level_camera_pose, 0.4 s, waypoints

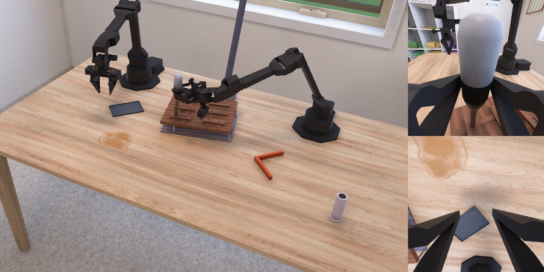R -389 929 1577, 0 100 0, -97 0 24, 48. L -78 886 1543, -82 21 53, 54 1 84, 36. Camera 1085, 2 59 81, 100 -4 0
R403732644500600500403500524048 L480722636418521553554501584036

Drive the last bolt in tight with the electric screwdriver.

L480722636418521553554501584026
